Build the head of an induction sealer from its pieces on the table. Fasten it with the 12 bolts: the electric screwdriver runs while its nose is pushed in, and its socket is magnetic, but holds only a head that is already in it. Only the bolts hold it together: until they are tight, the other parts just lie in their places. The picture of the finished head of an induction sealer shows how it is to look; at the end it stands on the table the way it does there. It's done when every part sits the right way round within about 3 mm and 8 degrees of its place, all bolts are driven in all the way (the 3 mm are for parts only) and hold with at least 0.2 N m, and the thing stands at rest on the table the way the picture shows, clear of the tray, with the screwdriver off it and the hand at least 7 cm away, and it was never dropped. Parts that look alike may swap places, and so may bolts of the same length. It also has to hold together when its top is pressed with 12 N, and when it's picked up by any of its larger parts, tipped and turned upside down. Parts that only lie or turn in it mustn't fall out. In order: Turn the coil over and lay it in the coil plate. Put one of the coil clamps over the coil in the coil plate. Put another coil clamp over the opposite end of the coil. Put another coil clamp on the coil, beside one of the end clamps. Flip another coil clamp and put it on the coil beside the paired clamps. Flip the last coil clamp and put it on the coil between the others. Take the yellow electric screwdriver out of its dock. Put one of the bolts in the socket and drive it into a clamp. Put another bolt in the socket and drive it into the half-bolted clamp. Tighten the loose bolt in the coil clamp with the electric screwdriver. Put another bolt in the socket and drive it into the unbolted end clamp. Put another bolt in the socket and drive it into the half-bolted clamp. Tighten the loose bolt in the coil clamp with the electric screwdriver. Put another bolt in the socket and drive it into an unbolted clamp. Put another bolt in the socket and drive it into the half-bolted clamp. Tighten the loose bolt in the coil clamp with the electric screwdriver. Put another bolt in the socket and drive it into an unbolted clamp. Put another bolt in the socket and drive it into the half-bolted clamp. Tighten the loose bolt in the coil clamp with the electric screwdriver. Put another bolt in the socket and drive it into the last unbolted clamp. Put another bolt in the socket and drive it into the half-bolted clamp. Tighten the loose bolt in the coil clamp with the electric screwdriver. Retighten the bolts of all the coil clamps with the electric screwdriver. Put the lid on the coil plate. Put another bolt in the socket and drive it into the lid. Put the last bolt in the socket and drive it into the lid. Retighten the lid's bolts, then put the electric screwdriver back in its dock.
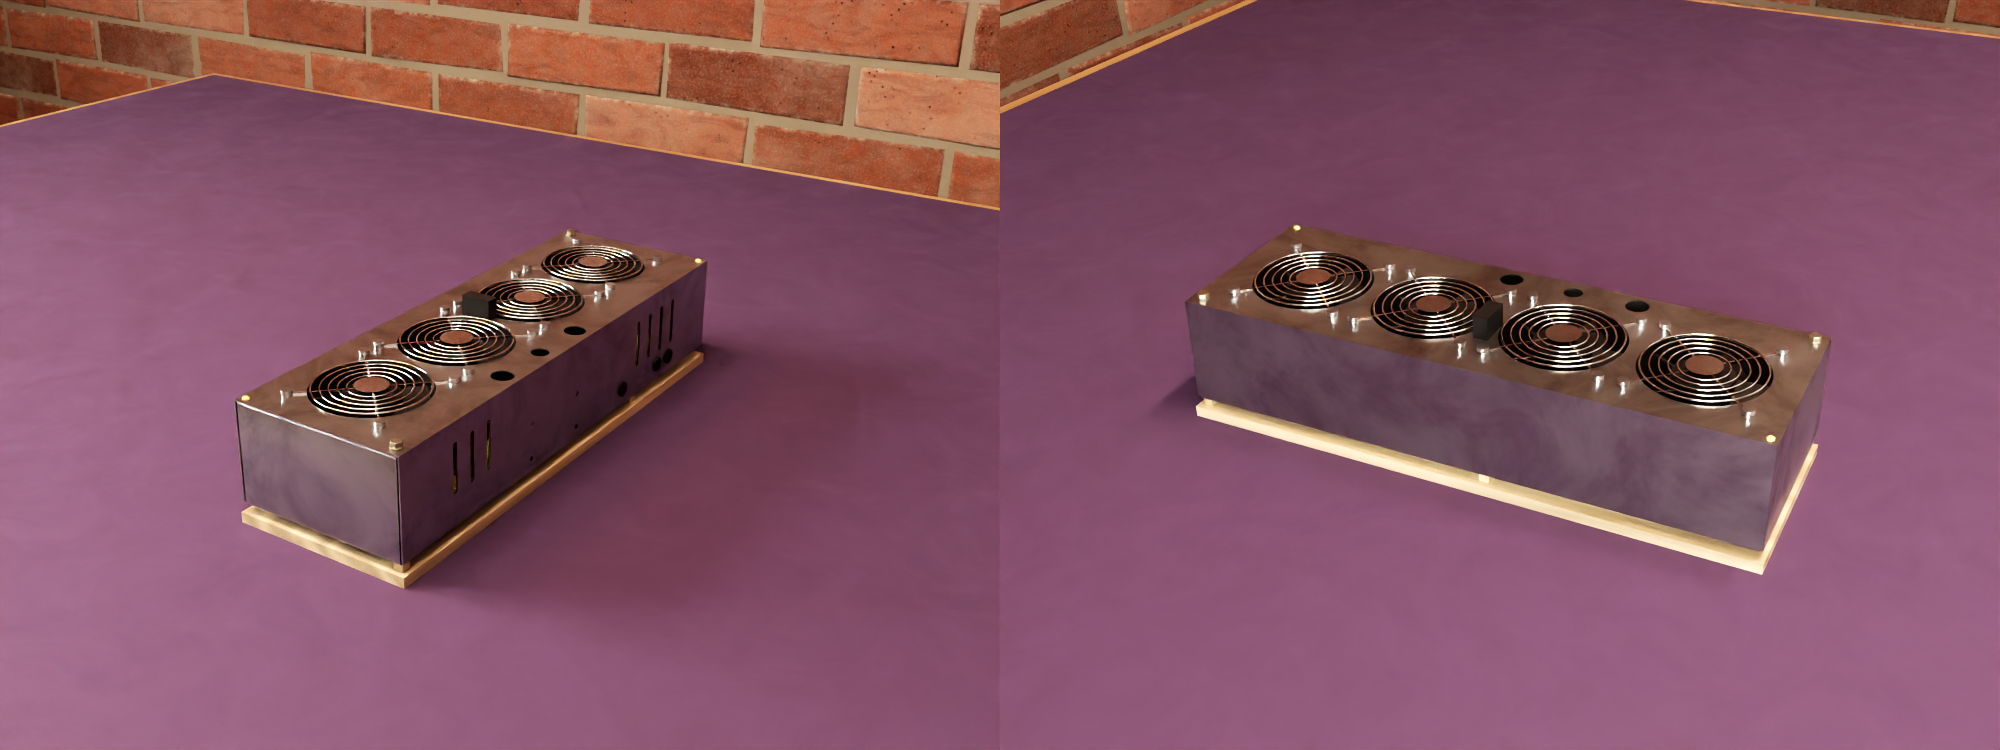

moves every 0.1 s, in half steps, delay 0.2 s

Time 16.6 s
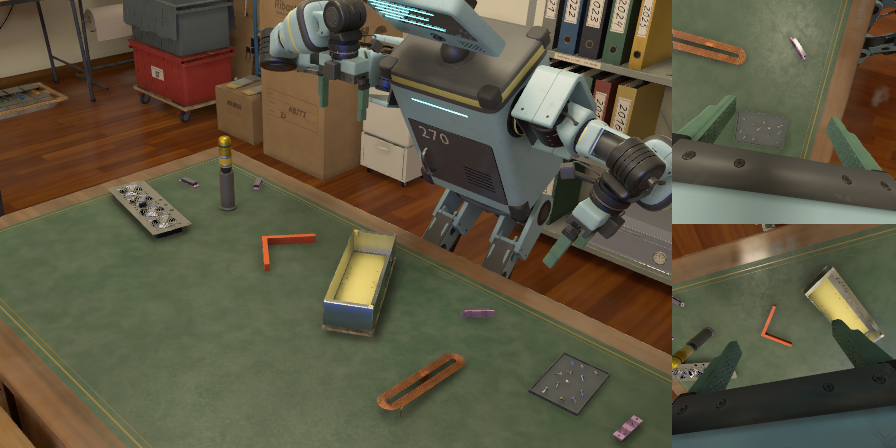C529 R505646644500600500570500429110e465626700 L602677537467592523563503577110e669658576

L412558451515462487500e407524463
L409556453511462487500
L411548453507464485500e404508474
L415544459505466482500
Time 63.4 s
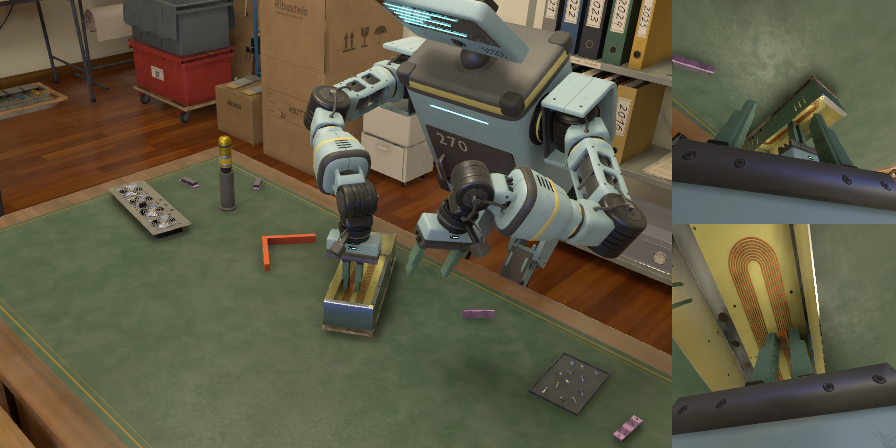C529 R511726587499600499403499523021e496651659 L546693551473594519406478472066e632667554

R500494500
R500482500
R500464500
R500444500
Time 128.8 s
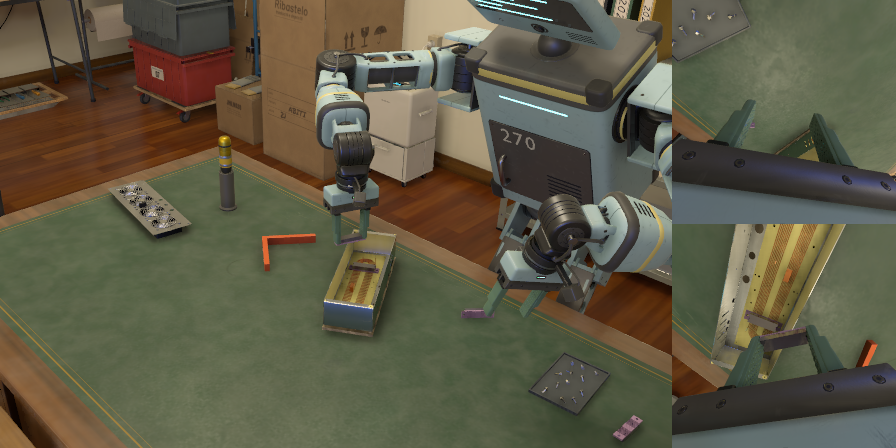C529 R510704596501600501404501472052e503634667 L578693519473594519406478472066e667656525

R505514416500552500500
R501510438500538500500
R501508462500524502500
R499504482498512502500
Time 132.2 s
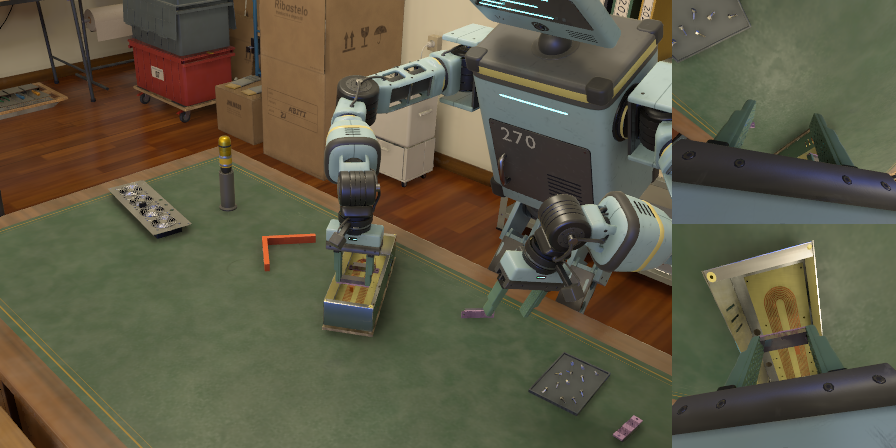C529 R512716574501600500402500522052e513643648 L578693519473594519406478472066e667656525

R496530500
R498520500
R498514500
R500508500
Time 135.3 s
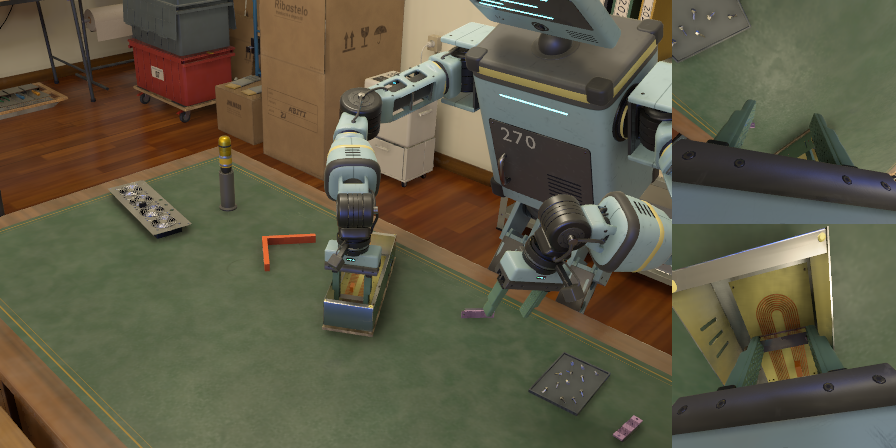C529 R511725574500600500403500522052e515647647 L578693519473594519406478472066e667656525

R500506498
R500506498
R500504500
hold
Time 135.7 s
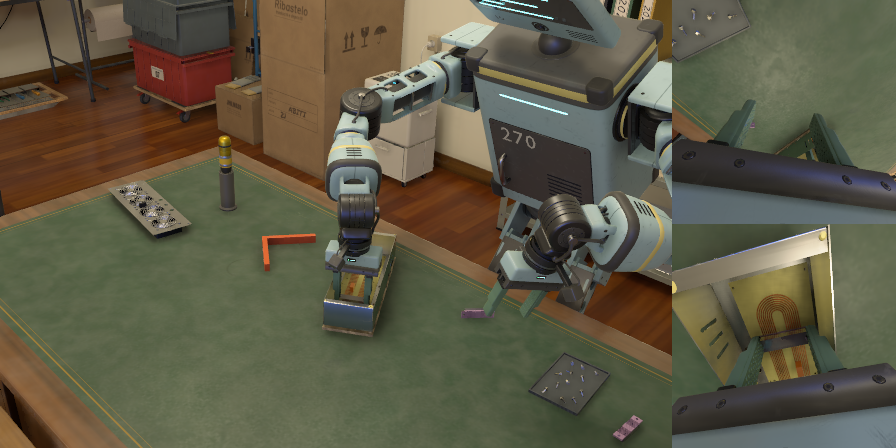C529 R511725574500600500403500523052e515648647 L578693519473594519406478472066e667656525

hold
R500502500
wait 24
R500500500
hold
hold
R500498502
hold
hold
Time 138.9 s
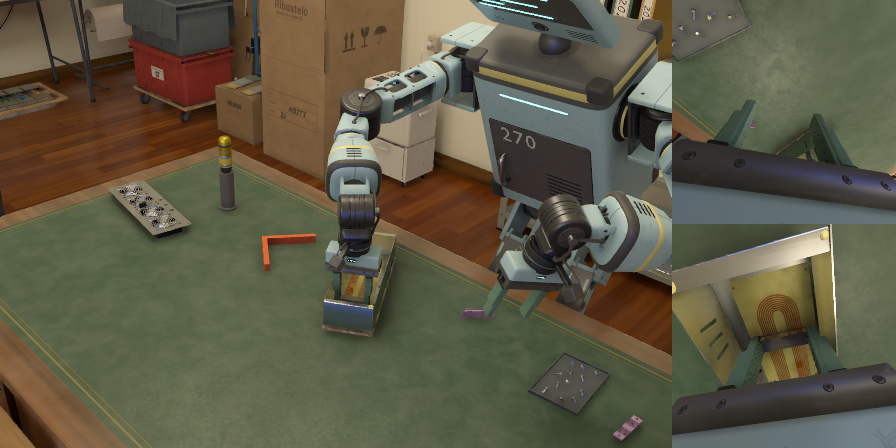C529 R511726574500600500403500523052e515648647 L578693518473594519406478472066e667656525

R500502500
hold
R500504500
R500502500
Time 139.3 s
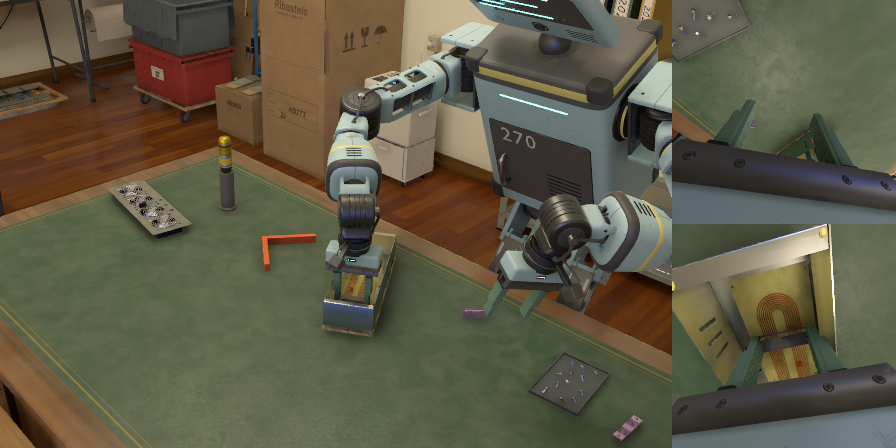C529 R511726574500600500403500523052e515648647 L578693519473594519406478472066e667656525

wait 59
R500502500500500500505
hold
hold
hold
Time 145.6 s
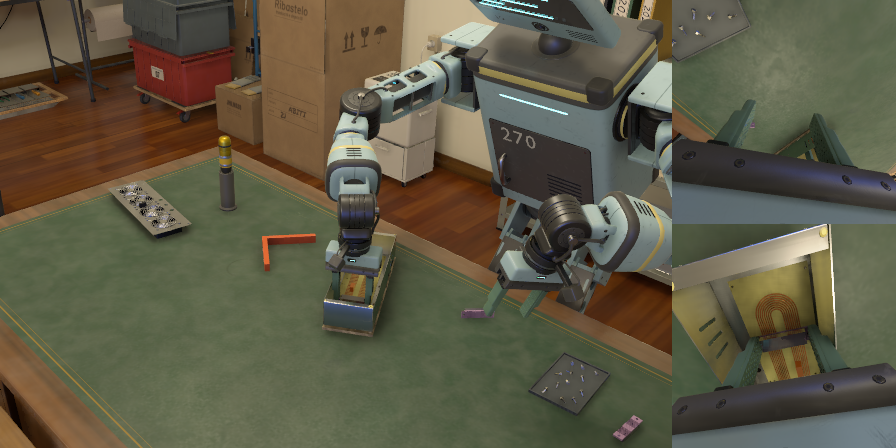C529 R511726574500600500403500523057e515648647 L578693519473594519406478472066e667656525

L500502502500498500478
R500498500 L499504510500492496500
R502490498 L498510524503482492500
R504476498 L497520544505466488500
R504462498 L499530562505452482500
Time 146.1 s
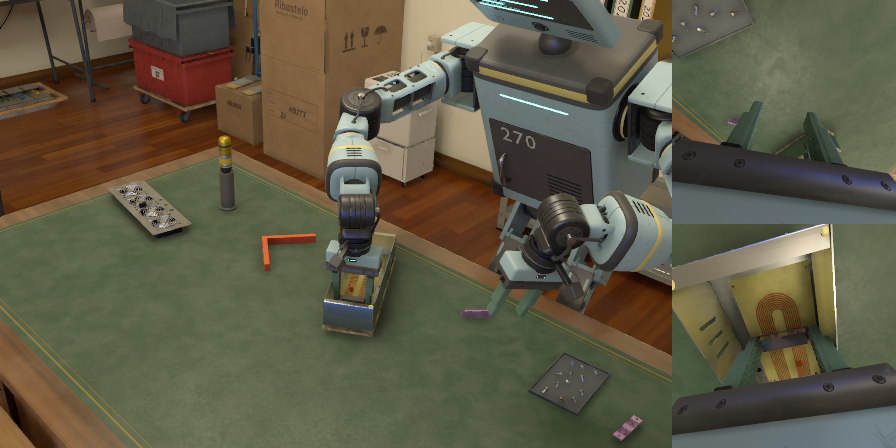C529 R512725574500600500403500523057e515647647 L578694521474595518408481466044e666657525

R502444498 L500536578506440478500
R500434498 L497540588504432476500
R500434500 L497542592504428476500
R500448502 L497542592502426478500
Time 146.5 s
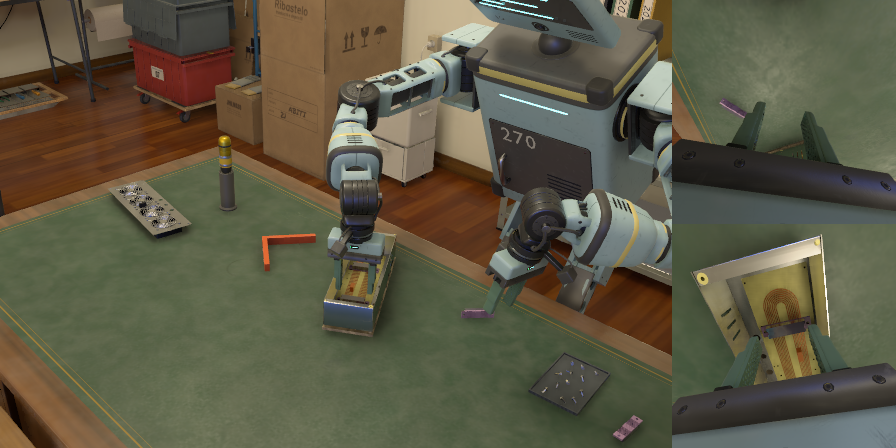C529 R512716573500600500403500523057e513643648 L578700535481597512424494435044e665660526

R500472502 L495540590498426480500
L495538588497430482500
L496534578497436484500e452530526
L497528564495448488500
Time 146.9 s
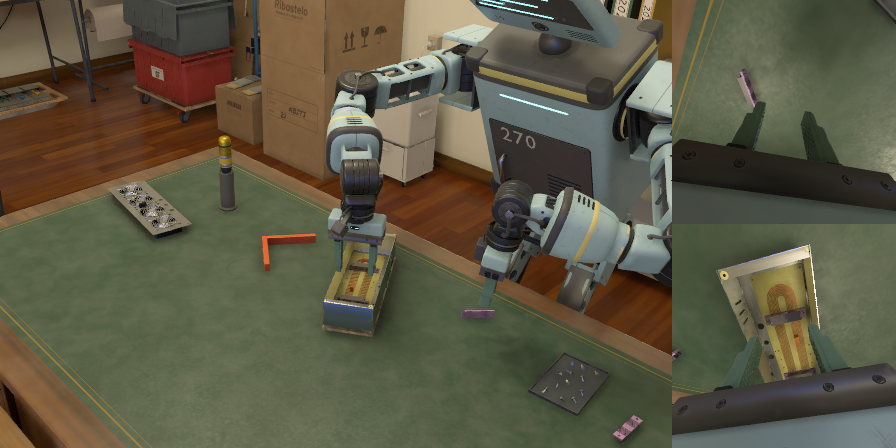C529 R512707574500600500403500523057e512638649 L577710557494600504475502403044e653669532

L499520544497464492500e471510514
L500514526498480496500
hold
L500502502500498500500
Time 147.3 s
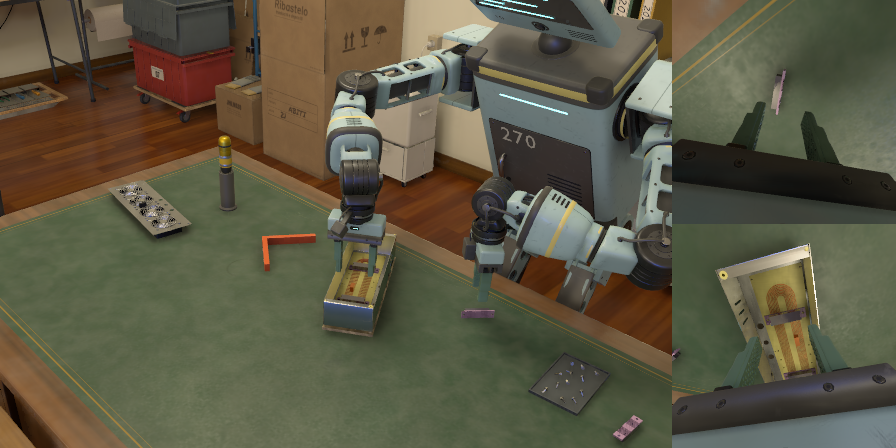C529 R512707574500600500403500523057e512638649 L577715567500600500504500400044e646672535

L500500500
hold
hold
hold
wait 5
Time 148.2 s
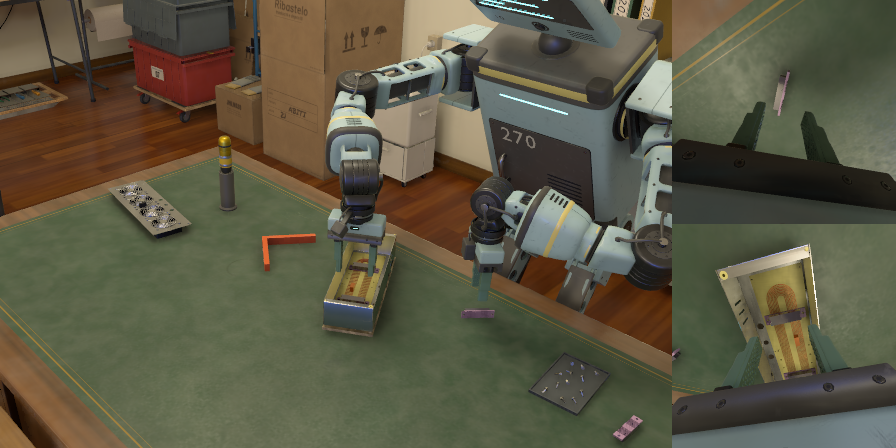C529 R512707574500600500403500523057e512638649 L577715567500600500505500400044e646672536

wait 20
L502508502500500500486
L505534508500498500500
L507558511
L504562506500498500500
L502554500
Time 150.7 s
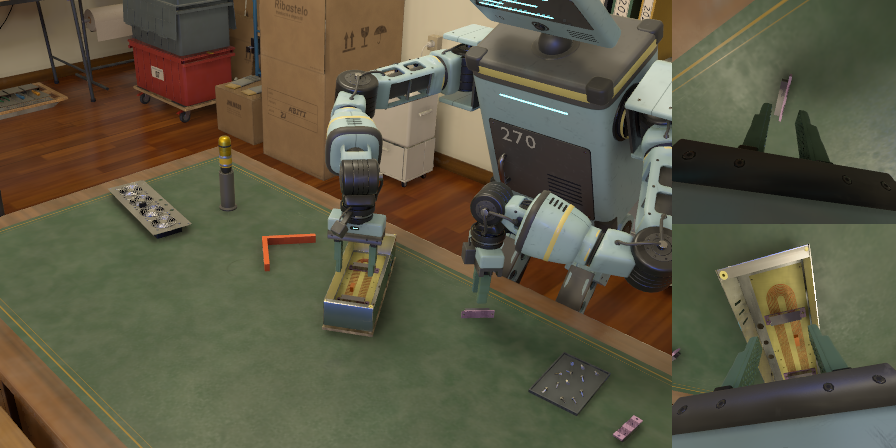C529 R512707574500600500403500523057e512638649 L578720569500600500505500400030e647674536

L500538500e504508504
L500522498
L500508500
hold
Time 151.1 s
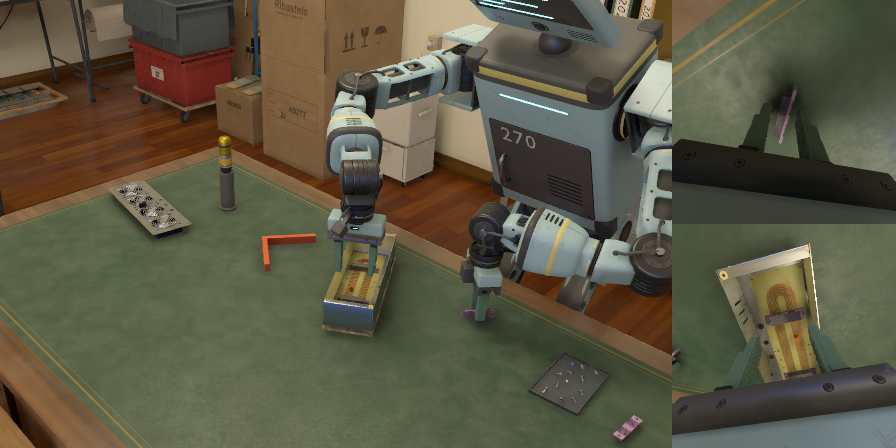C529 R512707574500600500403500523057e512638649 L578730569500600500506500400030e649678538

L500500500500500500477
hold
L500500500
hold
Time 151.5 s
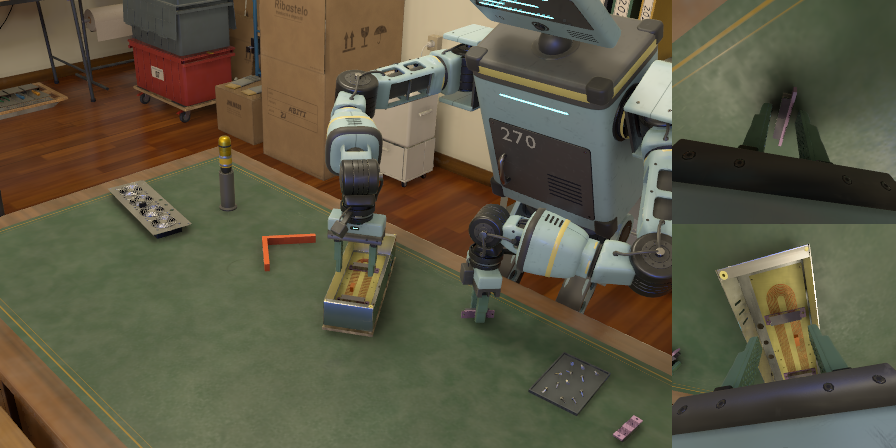C529 R512707574500600500403500523057e512638649 L578731569500600500506500400016e649678538

hold
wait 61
R502498500498498498511 L500494500
R510492501494496498500 L500480500
R522484504486490497500 L498464498502500500500
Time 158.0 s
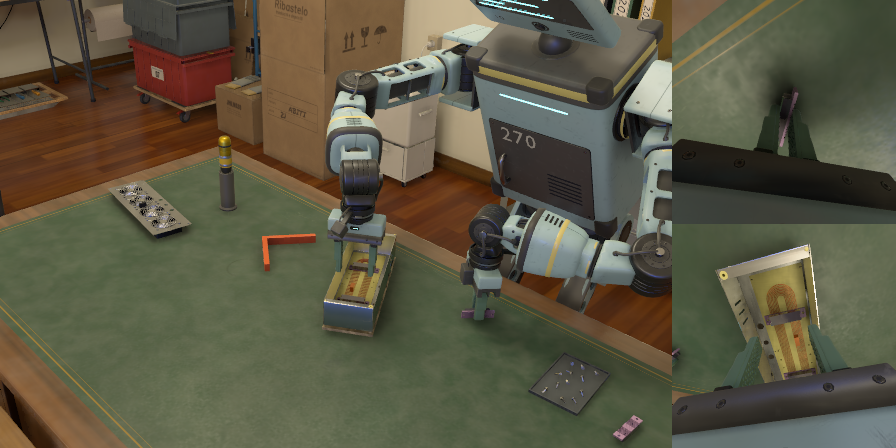C529 R512707574500600500402500522059e512638649 L578730569500600500506500400012e649678538

R542470507474482494500e468484552 L492446495508496503500
R559458513463474491500 L485434493515492507500
R573444514453468490500 L473426492525486514500
R583434515446466492500 L459422489535482519500
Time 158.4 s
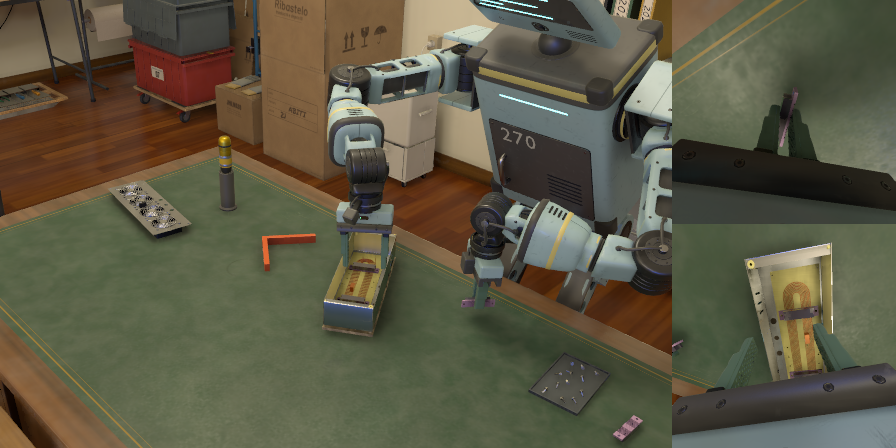C529 R521701575505598482401507509068e506635660 L576719568497600506509506401012e649675536

R585430517444466496500 L451416484543478519500
R583432516444466498500 L451412480545478520500
R581432516444468502500 L453418480543480517500e498486496
R577436514446472504500 L461432483537484513500
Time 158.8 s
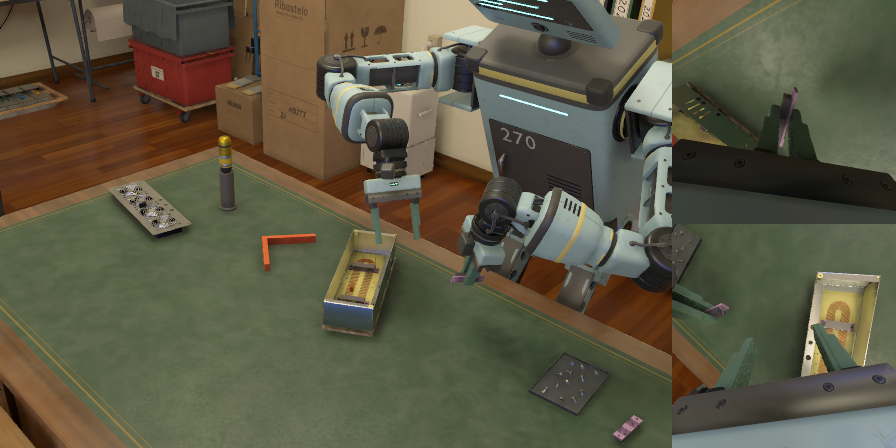C529 R538686578516583447402506480068e500636678 L567701565481592533521537409012e650673534

R564452503454480504500 L473450490525490508500
R549476488466486503500 L484472495516494505500
R537502469480492500500e506524476 L492488497
R527520460492496499500
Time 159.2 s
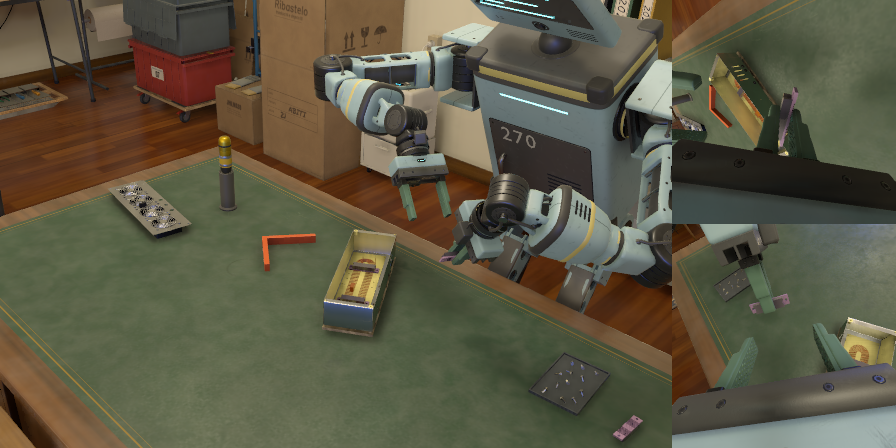C529 R552676579523562425407493465068e499640685 L560690563472582549525556421012e648671534

R515522467
R506516480 L500500500
R503508492
hold
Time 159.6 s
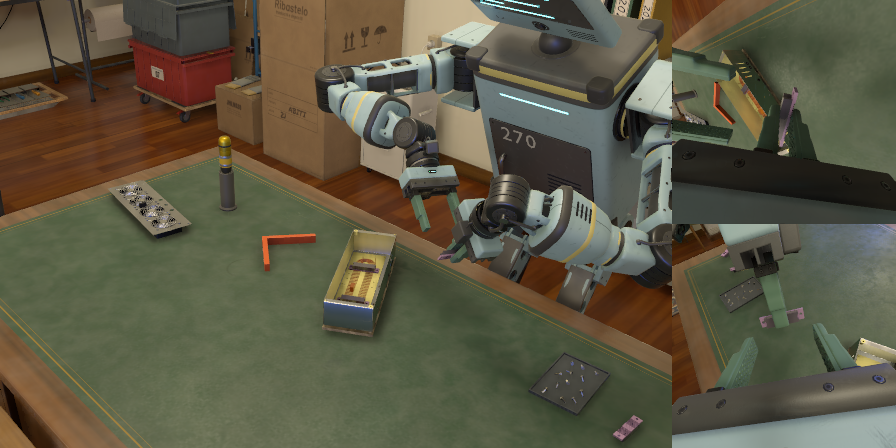C529 R556680572525559423407491464068e500643679 L560689562471582550525557421012e648671534

hold
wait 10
R500500498
R505508486498498500500
R514522469496498500500
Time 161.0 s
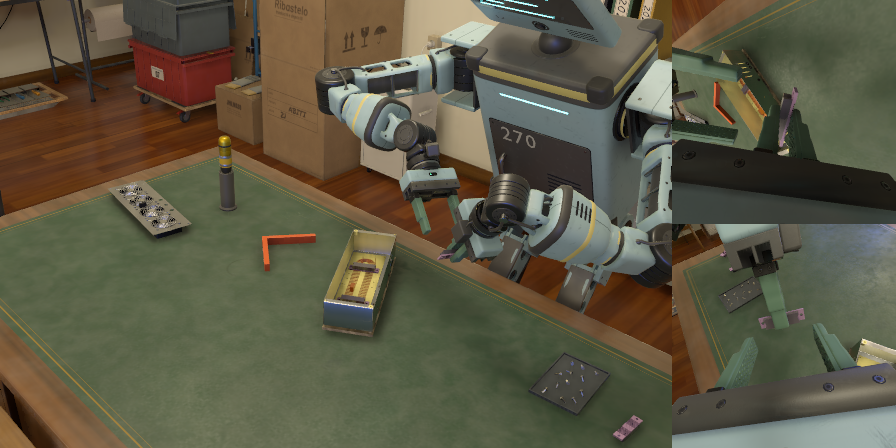C529 R556680572525559423407491464068e501644678 L560689563471582550525556421012e648671534

R519530461
R515528461
R510520469
R508514481
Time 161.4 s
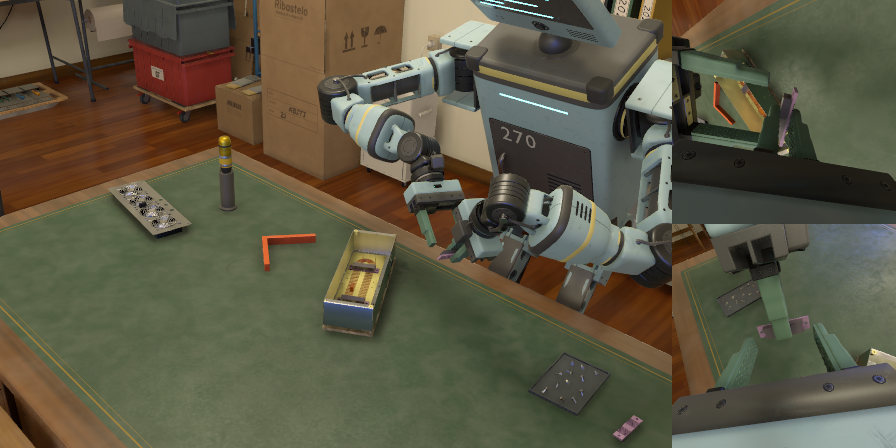C529 R559685565525558423408491463068e503648673 L560689562471582550525556421012e648671534

R503506492
R500502498
R500500500500500500482
hold
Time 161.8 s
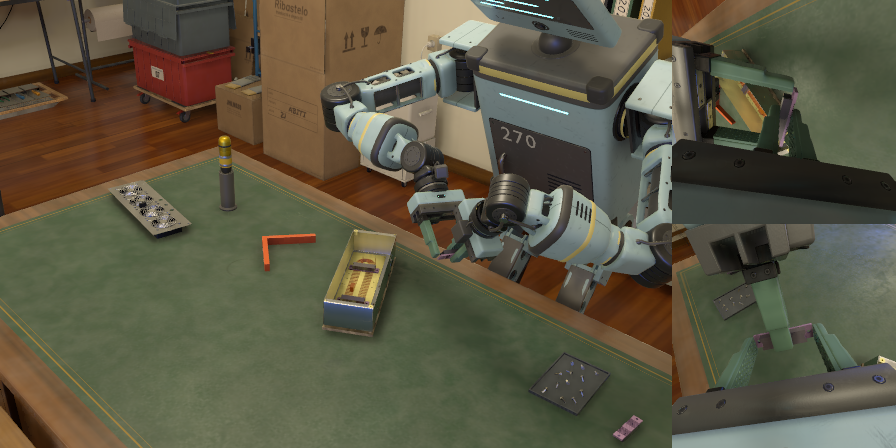C529 R560688561525558423408491463068e505651668 L560689563471582550525556421012e648671534

hold
hold
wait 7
L500500500500500500524
hold
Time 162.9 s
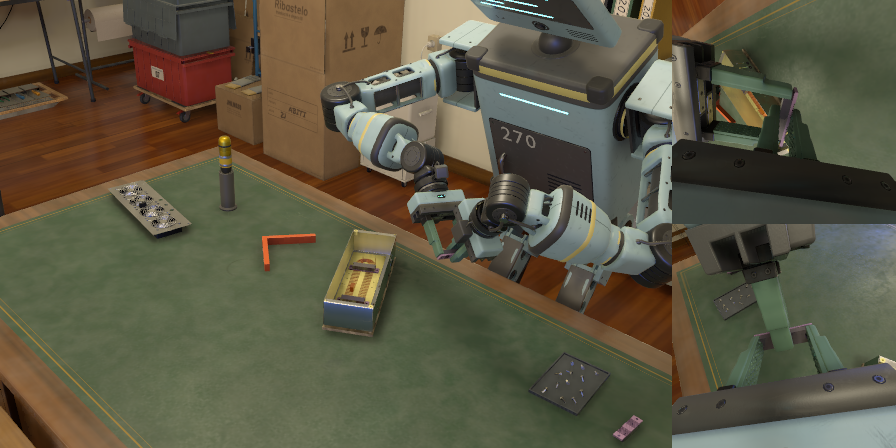C529 R560688561525558423408491463052e505651668 L560689563471582550525556421012e648671534

hold
hold
hold
hold
